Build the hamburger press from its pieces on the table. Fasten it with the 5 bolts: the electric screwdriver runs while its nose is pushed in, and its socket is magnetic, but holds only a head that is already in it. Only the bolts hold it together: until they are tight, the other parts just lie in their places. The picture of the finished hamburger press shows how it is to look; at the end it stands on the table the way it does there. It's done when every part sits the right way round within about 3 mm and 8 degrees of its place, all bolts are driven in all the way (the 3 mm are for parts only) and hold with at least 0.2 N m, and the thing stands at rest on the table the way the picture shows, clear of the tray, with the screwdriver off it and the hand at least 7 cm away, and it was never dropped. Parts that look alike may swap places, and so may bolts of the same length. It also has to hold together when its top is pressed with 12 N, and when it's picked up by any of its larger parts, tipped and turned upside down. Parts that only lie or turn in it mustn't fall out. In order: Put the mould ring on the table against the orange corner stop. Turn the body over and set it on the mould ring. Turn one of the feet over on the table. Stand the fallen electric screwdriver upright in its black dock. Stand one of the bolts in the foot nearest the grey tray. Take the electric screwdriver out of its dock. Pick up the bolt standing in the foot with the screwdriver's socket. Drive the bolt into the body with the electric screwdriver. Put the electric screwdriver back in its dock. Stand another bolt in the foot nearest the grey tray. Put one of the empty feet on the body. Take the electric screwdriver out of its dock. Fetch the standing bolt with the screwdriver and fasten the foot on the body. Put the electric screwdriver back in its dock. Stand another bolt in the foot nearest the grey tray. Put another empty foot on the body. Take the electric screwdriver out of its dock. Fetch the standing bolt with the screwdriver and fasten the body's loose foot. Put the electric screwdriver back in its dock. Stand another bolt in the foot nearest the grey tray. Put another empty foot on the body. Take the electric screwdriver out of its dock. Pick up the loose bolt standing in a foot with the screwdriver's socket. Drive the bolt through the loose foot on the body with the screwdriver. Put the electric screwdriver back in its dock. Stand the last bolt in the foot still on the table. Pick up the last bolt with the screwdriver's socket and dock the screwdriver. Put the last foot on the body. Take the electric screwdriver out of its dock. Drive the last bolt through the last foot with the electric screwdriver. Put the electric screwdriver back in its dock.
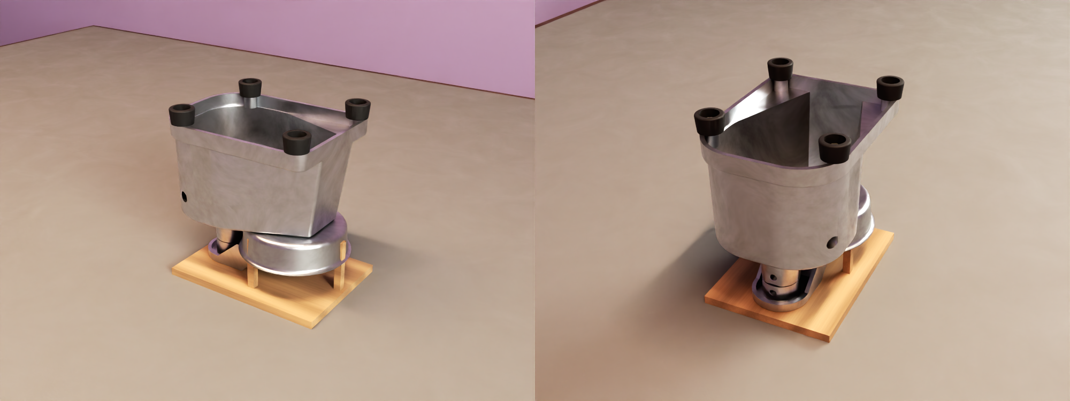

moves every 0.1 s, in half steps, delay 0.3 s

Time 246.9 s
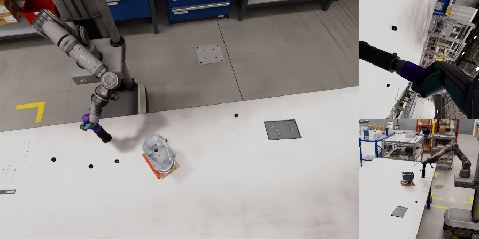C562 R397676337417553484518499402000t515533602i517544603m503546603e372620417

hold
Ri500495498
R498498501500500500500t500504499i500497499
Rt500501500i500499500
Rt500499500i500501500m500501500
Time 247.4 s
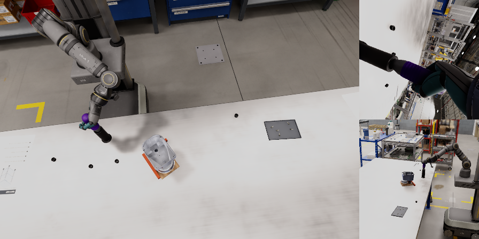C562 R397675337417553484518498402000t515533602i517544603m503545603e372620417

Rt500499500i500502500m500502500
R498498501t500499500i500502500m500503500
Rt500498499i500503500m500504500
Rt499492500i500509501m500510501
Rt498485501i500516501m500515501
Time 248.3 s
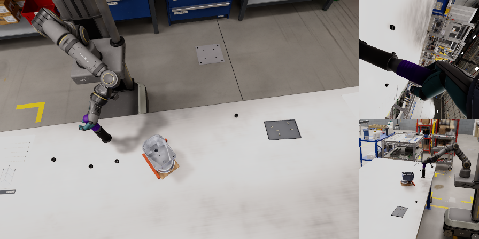C562 R396674337417553484518498402018t514524603i517554604m503555604e372620417

hold
hold
hold
hold
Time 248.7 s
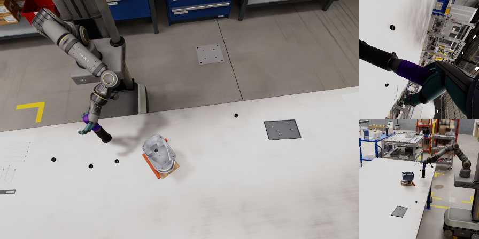C562 R396674337417553484518498402067t513499605i518579606m503579605e372620417

R503500501
R511498503
R522496506
R536490508
R546484509
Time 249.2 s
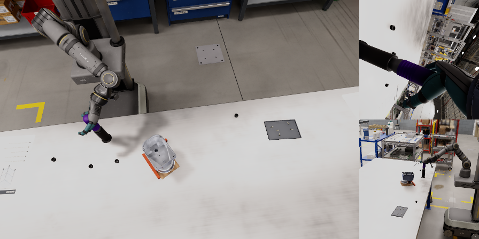C562 R397674338417553484518498402072t512497605i518582606m503582605e372620417

R550478509
R549474510
R546474509
R539476509
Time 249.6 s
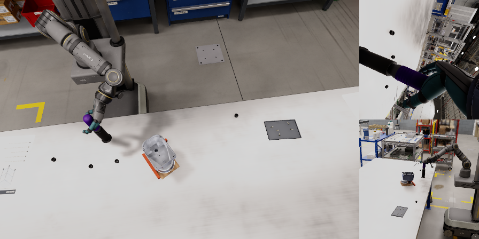C562 R402673339417553484518498402072t512497605i518582606m503582605e374621416

R532482508
R523486506
R514490504
hold
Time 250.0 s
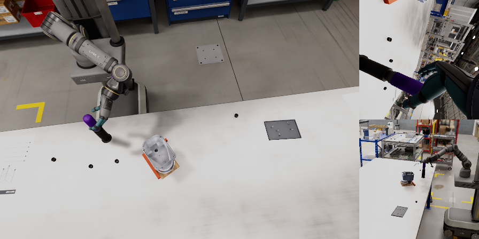C562 R410669340417553484518498402072t512497605i518582606m503582605e378623416

hold
hold
R497500499
hold
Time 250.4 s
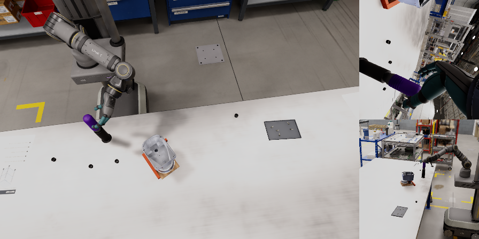C562 R412668341417553484518498402072t512497605i518582606m503582605e380623416

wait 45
Rt500499500i499502500m500491499
Rt500496499i497504499m500474490
Rt500494499i496506499m501460473
Rt500494499i496505499m502465462
Ri498504499m502481468
hold
Rm500499493
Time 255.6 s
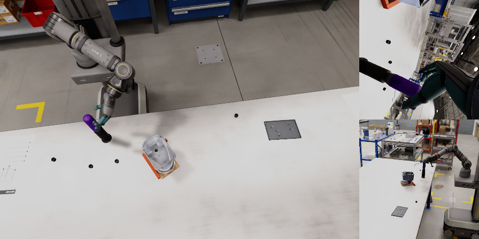C562 R412668341417553484518498402064t512494604i515585605m504556595e380623416

hold
hold
hold
hold
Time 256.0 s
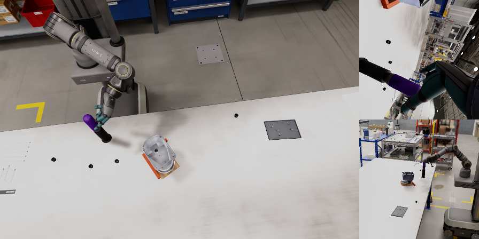C562 R412668341417553484518498402061t512490603i513589604m505537563e380623416

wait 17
R500498500
R513492502
R528486505t501502501i500498501
R543478508t501507501i500493501
R554472512t501510498i500489497
R549466510502500495500t500512494i500488493
R539464509503498489500i500488487
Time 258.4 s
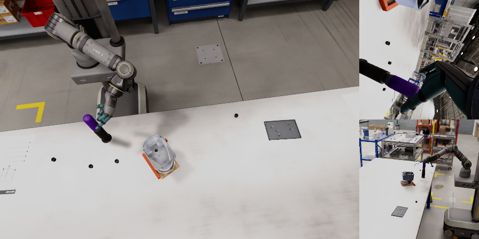C562 R415667341417553484518498402059t513491604i513588604m505537562e381624416

R534478509506496477500i500490489
R533498511507494467500t496498492i500490493e486494499
R536520512508494457500t499496490i501490498
R538534511511492453500t499499488i501489500
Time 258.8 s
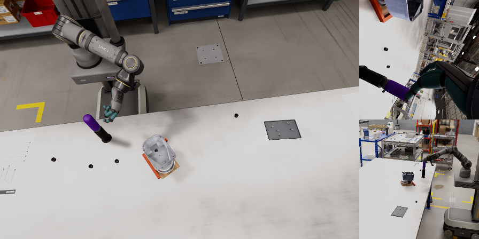C562 R422662343418556484518499402032t517509603i513571595m505537562e386626416

R537542510512492450500t500506492i501489500
R537548510513492452500t501510495i501495500
R537552510513492452500t501510497i501495500
R538554511515492451500t501509499
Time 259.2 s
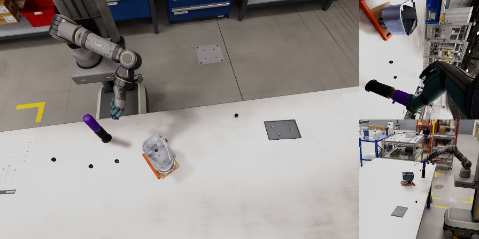C562 R429665345433573484522499402028t513507595i514559592m505537562e384625416

R536554512515492451500t501510499
R536554512515492451500t501509500
R537556514515494451500t500502499i501495498e462504484
R539560513515494453500t500508496i502488494m500500498
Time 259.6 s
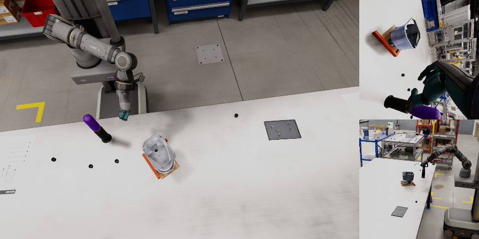C562 R436674346455589488526499403014t514519591i515553592m505537562e379624415

R539562513516494455500t501516491i503482488m500500497
R539560513515492460500t502516492i503486491
R535552511512494468500t500497502i498511506m500500502
R531544511508496477500t500495503m500500502
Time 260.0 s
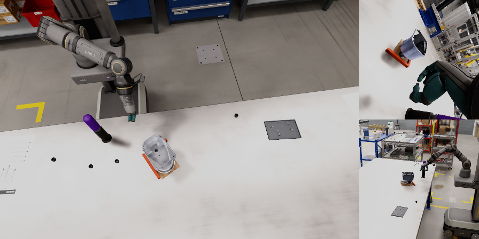C562 R443684349480598494529500404001t515527589i517545588m505537561e374624413

R522530506506498485500t500494504
Rm500500501
hold
R498500501
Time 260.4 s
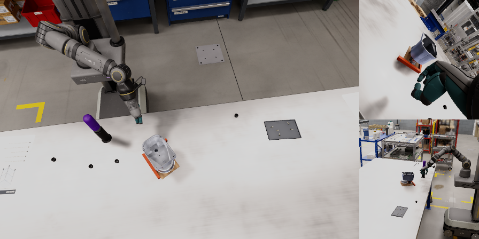C562 R449692351497600500532501405002t515529589i515550591m505537562e371627410

hold
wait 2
B501503500
B502509500
B504517500
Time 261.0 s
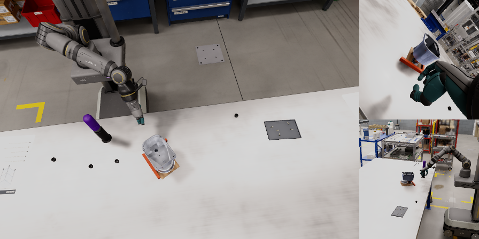C562 R450694351499600501532501405005t515527591i515552592m505537562e371628409

B506525500
B508533500
B510540500
B511546500
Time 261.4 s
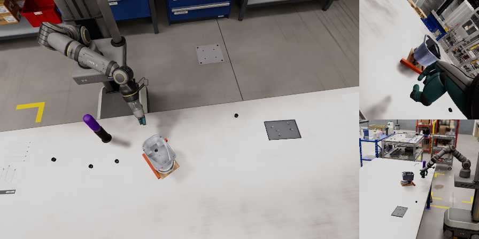C562 R453694351499600501532501405005t515526591i515552592m505537562e374628409

B513552500
B514558500
B515563500
B516567500
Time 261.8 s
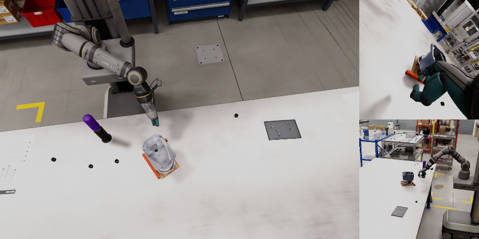C562 R468694349499600501532501405005t515526591i515552592m505537562e389628407

B517570499
B518573499
B519576500
B519577500
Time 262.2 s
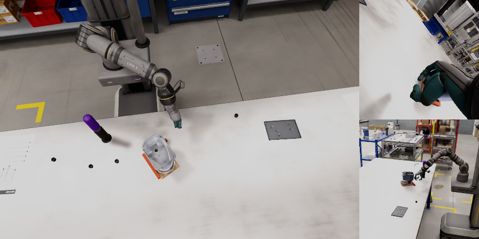C562 R493694346499600501532501405005t515527591i515552592m505537562e414628404

B519577500
B518576500
B518576500
B518574500
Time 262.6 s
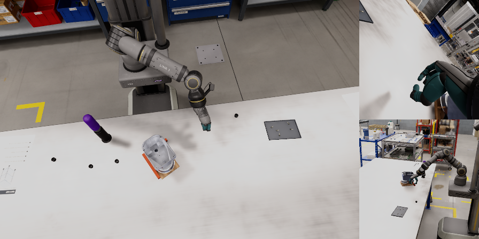C562 R523694342499600501532501405005t515527591i515552592m505537562e444628400

B518571500
B516566500
B515562499
R498498501 B514558499
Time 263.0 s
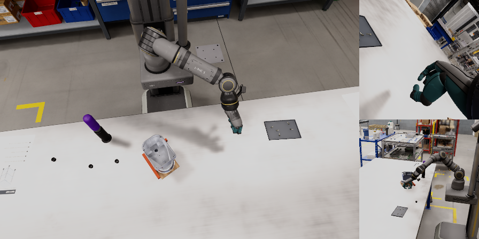C562 R554694338499600501532501405005t515527591i515552592m505537562e475628396

B513552500
B511546500
B509539500
B508532500
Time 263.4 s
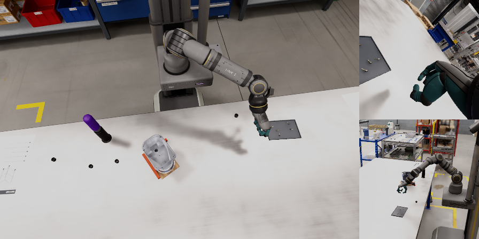C562 R579694334499600501532501405005t515527591i515552592m505537562e500628393

B506524500
B504517500
B502509500
hold
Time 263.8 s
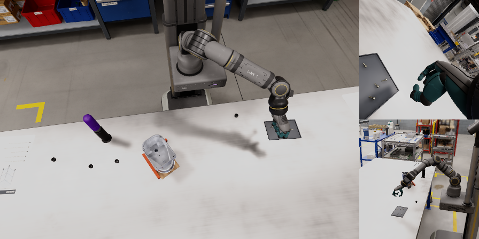C562 R596694332499600501532501405005t515527591i515552592m505537562e517628391

hold
hold
hold
hold
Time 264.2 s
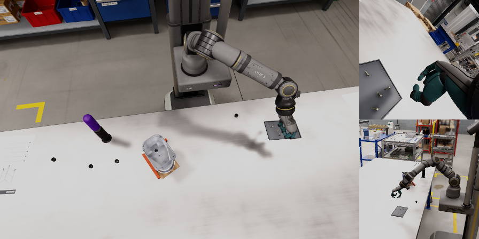C562 R601694331499600501532501405005t515527591i515552592m505537562e522628390

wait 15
R500496500
R501484502
R505480504
R511500508499498498500
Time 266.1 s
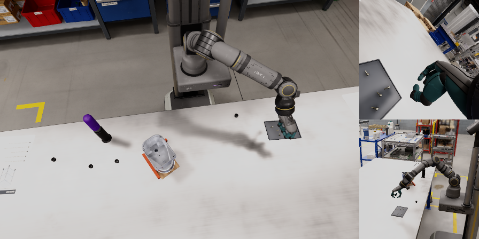C562 R600694331499600501532501405005t515527591i515552592m505537562e522628390

R516528509
R515544508
R510540506
R504526503
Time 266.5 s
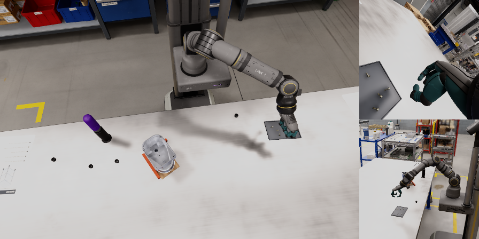C562 R601692332499600500532501405005t515527591i515552592m505537562e522627390

R499512503
hold
hold
hold
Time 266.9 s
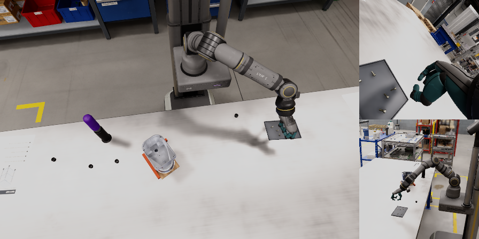C562 R603699333500600500533500406005t515527591i515552592m505537562e524629389

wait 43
R499486503500498500500
R499474510
R499490528500494500500
R498526547500490500500
R500558550500488500500e497500499
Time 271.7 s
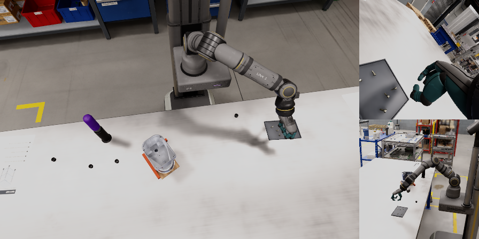C562 R603699333500600500533500406005t515527591i515552592m505537562e524629389

R500576543500490500500
R502570529
R502560517
R500538509
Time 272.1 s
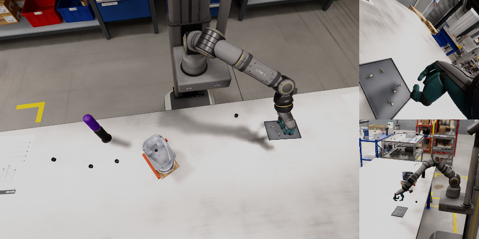C562 R603700339500600500537500407005t515527591i515552592m505537562e523627391

hold
hold
hold
hold
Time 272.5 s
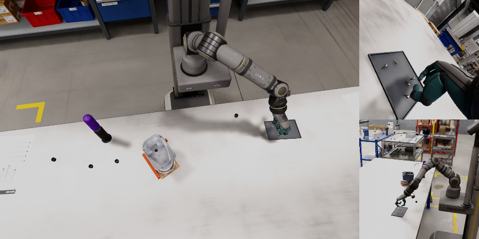C562 R604710343500600500539500408005t515527591i515552592m505537562e525629390

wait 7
R500502500500498500500
R503506501
R505512502500494500500
R511518503500492500500
R511520503500492500500
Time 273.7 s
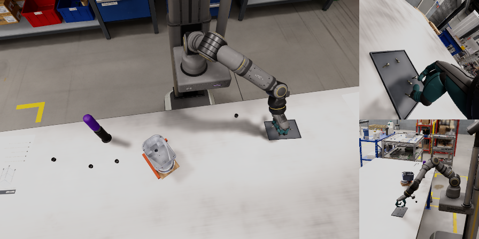C562 R604711343500600500540500408005t515527591i515552592m505537562e525629389

R509520504500492500500
R506516503
R503512501
R500508500
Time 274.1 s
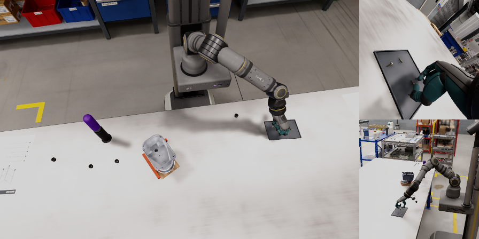C562 R605714343499600500543500410005t515527591i515552592m505537562e526631388

R499504498
hold
hold
hold
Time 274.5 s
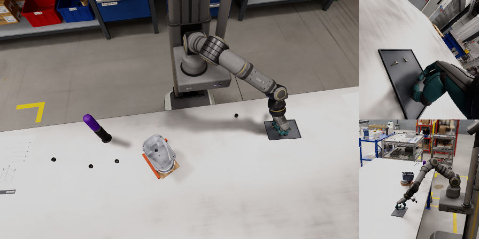C562 R606716344499600500545500411005t515527591i515552592m505537562e527632388

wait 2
Ri499501499
hold
R497502499
hold
Ri500498501
R500502500t500502499i500498500m500500499
Rt500505498i501496498m500500497
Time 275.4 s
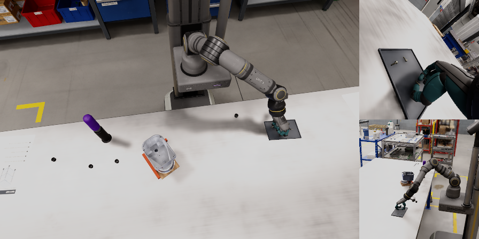C562 R606717344499600500545500411006t515526591i515553591m505537562e527632388

Rt500507497i501495497
Ri501496498m500500497
R497494499m500500497
R497498499t500502500i500498500
R497500499i500498500m500500497
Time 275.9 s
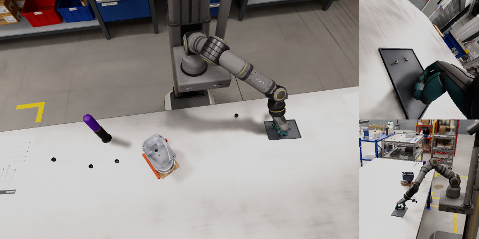C562 R607717344499600500545500411000t515532588i516549589m505537560e527633388

R500502500t500502500i500498500
R500500500i500497500m500500498
Rt500503500m500500498
hold
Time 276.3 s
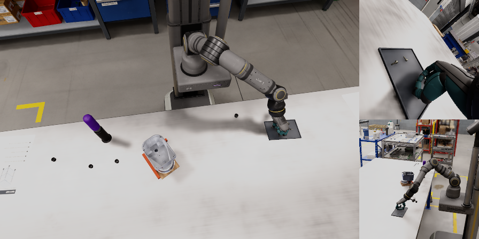C562 R606717343499600500545500411000t515534588i516547589m505537556e527632388

Rt501504499i501497499m500501498
Rt500501500i500499500
Rt501502499i501497499
Rt500503499
